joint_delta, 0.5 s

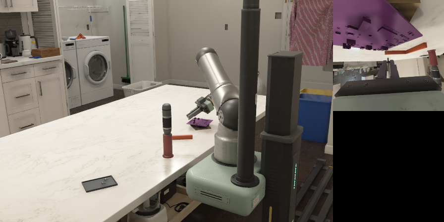R joints 41 61 -30 80 73 100 31, 460 -370 70, 50 72 -48, -82 57 0, 9. Torso joints 443. Base. Camera -466 1115 604, 56 -78 -28, -82 -58 -3

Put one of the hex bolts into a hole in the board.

R585540534470597489542499
